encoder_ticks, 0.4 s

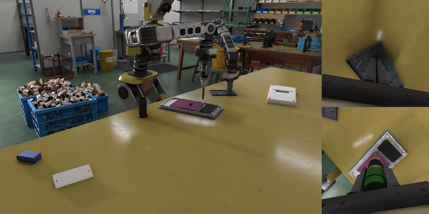R joints 100 42 -92 97 -82 94 -5, 462 -182 192, 0 0 -100, 87 -50 0, 37. L joints 99 17 -128 77 -71 58 43, 507 111 15, 0 0 -100, -16 -99 0, 2. Torso joints 342. Base. Camera 955 -1370 490, -50 79 -36, 85 53 0
3187,2523,1005,3150,1114,3123,1994,37,3178,2242,588,2927,1238,2707,2535,2,342,0,0,2048

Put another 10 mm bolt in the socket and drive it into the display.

3260,2492,1053,3115,1179,3211,2007,27,3196,2303,660,2938,1298,2759,2359,0,342,0,0,2048
